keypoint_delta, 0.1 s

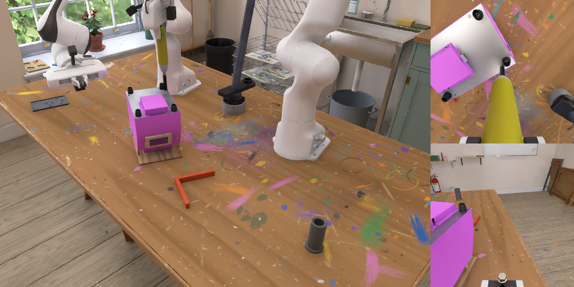R -450 505 1165, 52 15 -84, -85 0 -52, 2. L -177 345 1213, 1 100 0, 21 0 98, 34. Camera 735, 0 54 84, 100 0 0

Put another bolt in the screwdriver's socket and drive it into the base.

R519507468504500503496500498 L500486499495500467509500533
